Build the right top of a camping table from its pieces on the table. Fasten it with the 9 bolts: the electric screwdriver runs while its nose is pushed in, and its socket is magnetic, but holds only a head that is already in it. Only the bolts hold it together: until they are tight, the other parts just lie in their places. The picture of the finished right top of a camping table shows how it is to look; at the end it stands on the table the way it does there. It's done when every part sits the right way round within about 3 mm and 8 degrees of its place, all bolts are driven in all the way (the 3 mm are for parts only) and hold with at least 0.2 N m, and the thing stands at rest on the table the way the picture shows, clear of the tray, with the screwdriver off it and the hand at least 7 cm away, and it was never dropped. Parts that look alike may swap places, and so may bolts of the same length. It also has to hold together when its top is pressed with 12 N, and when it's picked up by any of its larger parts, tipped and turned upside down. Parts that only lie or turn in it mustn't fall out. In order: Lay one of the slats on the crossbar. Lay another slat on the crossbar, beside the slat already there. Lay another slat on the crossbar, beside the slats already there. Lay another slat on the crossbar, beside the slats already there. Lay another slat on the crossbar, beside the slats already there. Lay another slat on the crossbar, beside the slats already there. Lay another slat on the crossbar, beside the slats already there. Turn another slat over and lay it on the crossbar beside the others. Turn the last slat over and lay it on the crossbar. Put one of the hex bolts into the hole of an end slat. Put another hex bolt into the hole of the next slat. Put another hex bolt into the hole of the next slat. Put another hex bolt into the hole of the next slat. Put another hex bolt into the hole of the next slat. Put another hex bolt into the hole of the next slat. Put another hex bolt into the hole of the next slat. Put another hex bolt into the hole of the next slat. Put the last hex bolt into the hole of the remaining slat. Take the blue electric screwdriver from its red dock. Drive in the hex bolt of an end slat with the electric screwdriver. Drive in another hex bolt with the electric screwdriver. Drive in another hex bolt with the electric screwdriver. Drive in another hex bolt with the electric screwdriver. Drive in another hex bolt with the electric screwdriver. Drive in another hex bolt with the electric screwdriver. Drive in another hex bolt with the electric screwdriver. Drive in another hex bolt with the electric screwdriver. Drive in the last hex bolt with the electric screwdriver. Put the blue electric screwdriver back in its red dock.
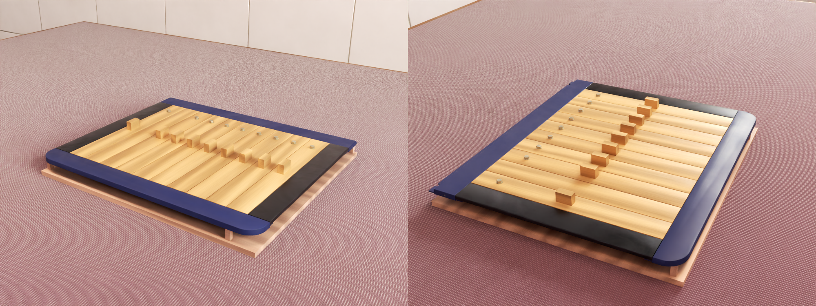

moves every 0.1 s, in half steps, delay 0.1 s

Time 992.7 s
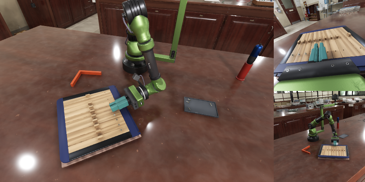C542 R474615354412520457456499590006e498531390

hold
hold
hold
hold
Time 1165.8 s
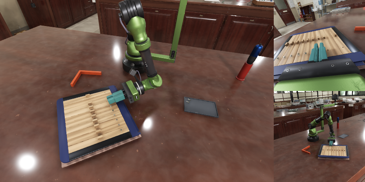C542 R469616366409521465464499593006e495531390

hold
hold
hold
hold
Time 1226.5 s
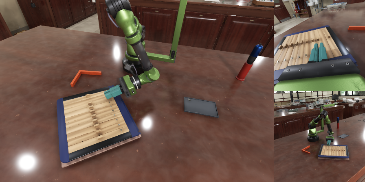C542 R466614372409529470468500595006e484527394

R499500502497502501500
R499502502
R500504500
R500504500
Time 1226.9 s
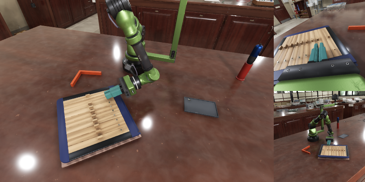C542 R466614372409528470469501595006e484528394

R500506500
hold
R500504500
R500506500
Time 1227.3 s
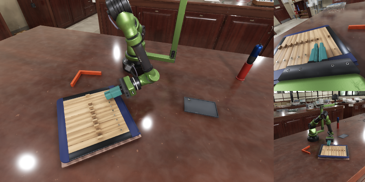C542 R466615372409528470469501595006e485529393

hold
hold
hold
hold
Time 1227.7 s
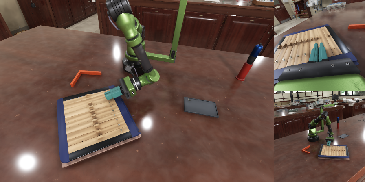C542 R466616372409528470469501595006e485529392

hold
hold
hold
hold
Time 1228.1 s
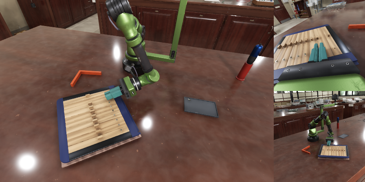C542 R466616372409529470469501595006e485529392

hold
hold
hold
hold
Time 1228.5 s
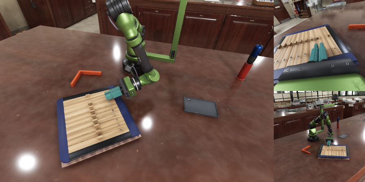C542 R466616372409529470469501595006e485529392

hold
hold
hold
hold
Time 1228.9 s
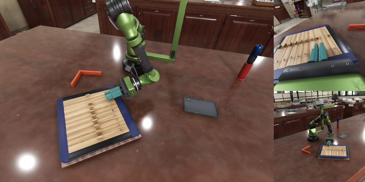C542 R466616372409529470469501595006e485529392

hold
hold
hold
hold
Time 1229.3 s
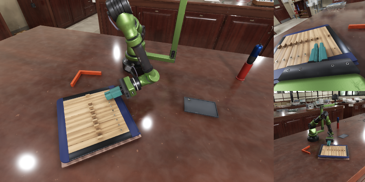C542 R466616372409529470469501595006e485529392

hold
hold
hold
hold
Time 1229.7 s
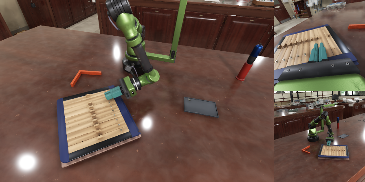C542 R466616372409529470469501595006e485529392

hold
hold
hold
hold
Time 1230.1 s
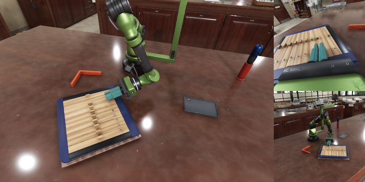C542 R466616372409529470469501595006e485529392

hold
hold
hold
hold
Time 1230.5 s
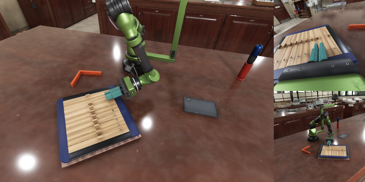C542 R466616372409528470469501595006e485529392

hold
hold
hold
hold
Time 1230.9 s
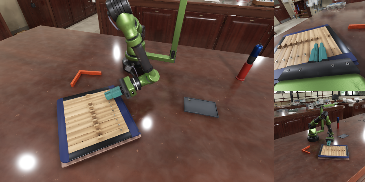C542 R466616372409528470469501595006e485529392

hold
hold
hold
hold
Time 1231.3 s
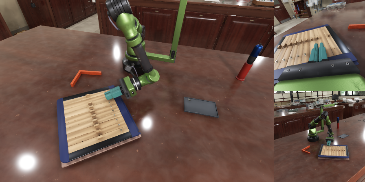C542 R466616372409528470469501595006e485529392

hold
hold
hold
hold
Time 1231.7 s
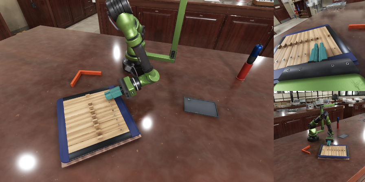C542 R466616372409528470469501595006e485529392

hold
hold
hold
hold
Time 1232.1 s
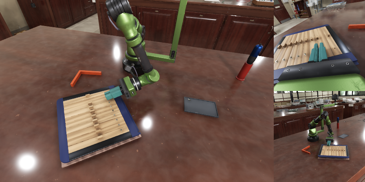C542 R466616372409528470469501595006e485529392

hold
hold
hold
hold
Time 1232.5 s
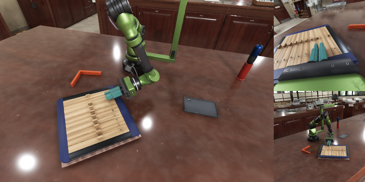C542 R466616372409528470469501595006e485529392

hold
hold
hold
hold
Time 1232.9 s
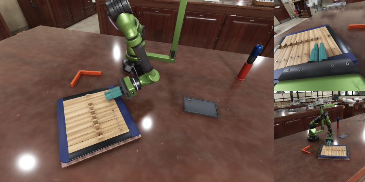C542 R466616372409528470469501595006e485529392

hold
hold
hold
hold
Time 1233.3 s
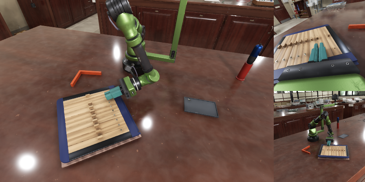C542 R466616372409528470469501595006e485529392

hold
hold
hold
hold
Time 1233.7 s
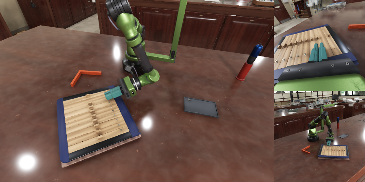C542 R466616372409528470469501595006e485529392

hold
hold
hold
hold
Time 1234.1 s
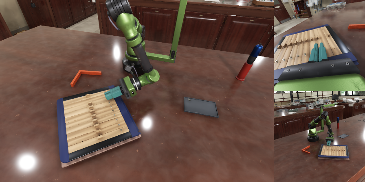C542 R466616372409528470469501595006e485529392

hold
hold
hold
hold
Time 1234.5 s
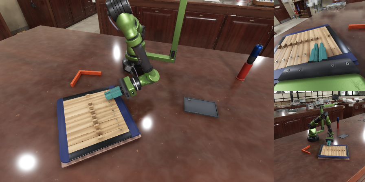C542 R466616372409528470469501595006e485529392

hold
hold
hold
hold
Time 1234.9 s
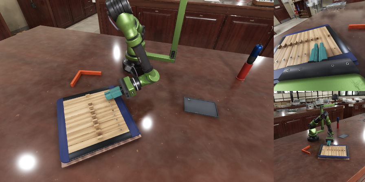C542 R466616372409528470469501595006e485529392

hold
hold
hold
hold
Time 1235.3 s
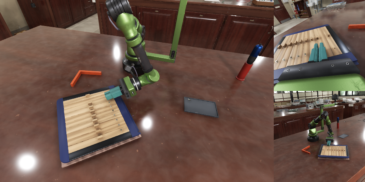C542 R466616372409528470469501595006e485529392

hold
hold
hold
hold
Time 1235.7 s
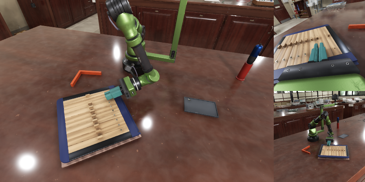C542 R466616372409528470469501595006e485529392

hold
hold
hold
hold
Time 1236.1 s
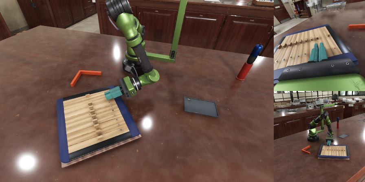C542 R466616372409528470469501595006e485529392

hold
hold
hold
hold
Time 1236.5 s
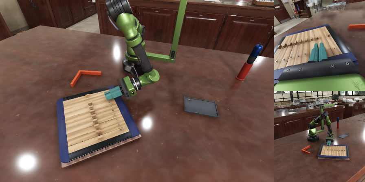C542 R466616372409528470469501595006e485529392

hold
hold
hold
hold
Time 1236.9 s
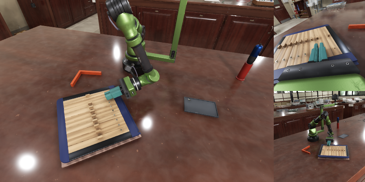C542 R466616372409528470469501595006e485529392

hold
hold
hold
hold
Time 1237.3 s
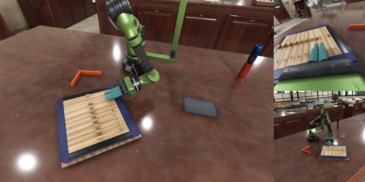C542 R466616372409528470469501595006e485529392

hold
hold
hold
hold
hold
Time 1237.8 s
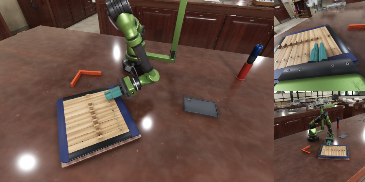C542 R466616372409528470469501595006e485529392

hold
hold
hold
hold
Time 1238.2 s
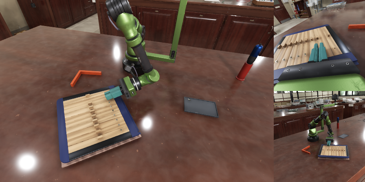C542 R466616372409528470469501595006e485529392

hold
hold
hold
hold
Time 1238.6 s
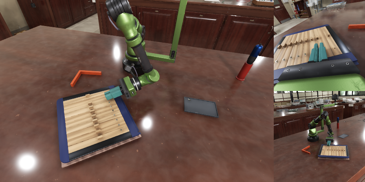C542 R466616372409528470469501595006e485529392

hold
hold
hold
hold
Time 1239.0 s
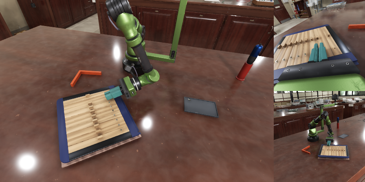C542 R466616372409528470469501595006e485529392

hold
hold
hold
hold
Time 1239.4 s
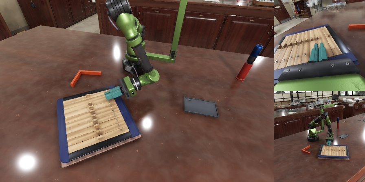C542 R466616372409528470469501595006e485529392

hold
hold
hold
hold
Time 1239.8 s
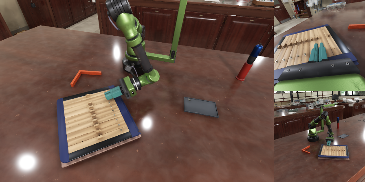C542 R466616372409528470469501595006e485529392

hold
hold
hold
hold
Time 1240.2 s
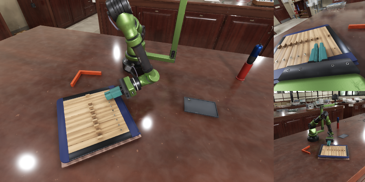C542 R466616372409528470469501595006e485529392

hold
hold
hold
hold
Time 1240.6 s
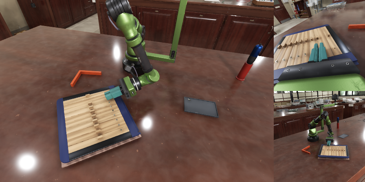C542 R466616372409528470469501595006e485529392

hold
hold
hold
hold
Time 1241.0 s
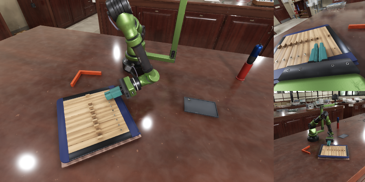C542 R466616372409528470469501595006e485529392

hold
hold
hold
hold
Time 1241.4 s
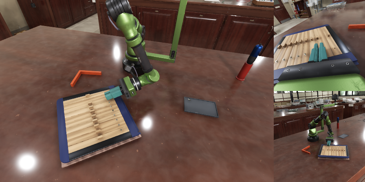C542 R466616372409528470469501595006e485529392

hold
hold
hold
hold
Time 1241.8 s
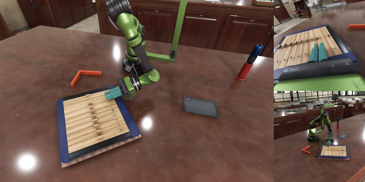C542 R466616372409528470469501595006e485529392

hold
hold
hold
hold
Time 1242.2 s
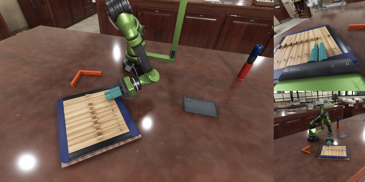C542 R466616372409528470469501595006e485529392

hold
hold
hold
hold
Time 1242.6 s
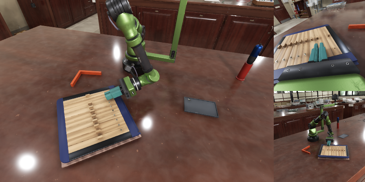C542 R466616372409528470469501595006e485529392

hold
hold
hold
hold
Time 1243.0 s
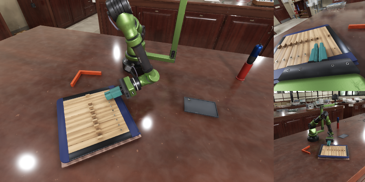C542 R466616372409528470469501595006e485529392

hold
hold
hold
hold
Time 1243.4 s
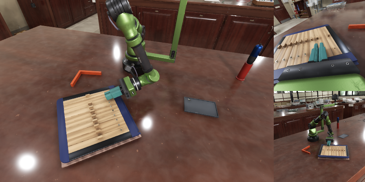C542 R466616372409528470469501595006e485529392

hold
hold
hold
hold
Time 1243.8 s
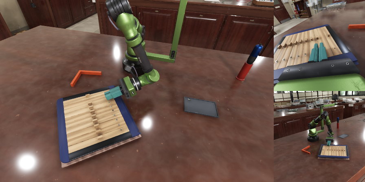C542 R466616372409528470469501595006e485529392

hold
hold
hold
hold
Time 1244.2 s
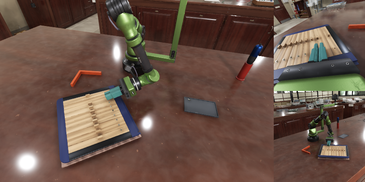C542 R466616372409528470469501595006e485529392

hold
hold
hold
hold
hold
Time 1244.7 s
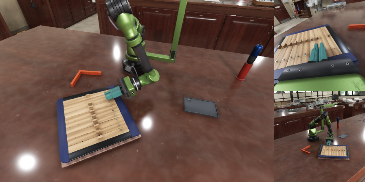C542 R466616372409528470469501595006e485529392

hold
hold
hold
hold
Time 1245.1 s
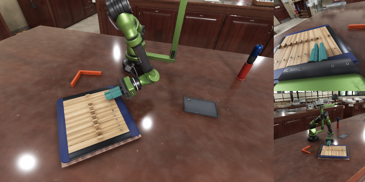C542 R466616372409528470469501595006e485529392

hold
hold
hold
hold
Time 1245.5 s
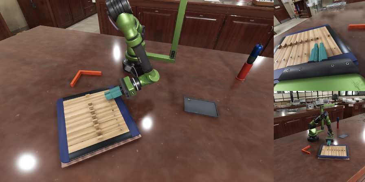C542 R466616372409528470469501595006e485529392

R500500500500500500514
R500500500500500500505
hold
hold
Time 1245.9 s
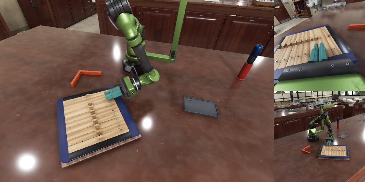C542 R466616372409528470469501595006e485529392

hold
hold
R500498500
R500494500
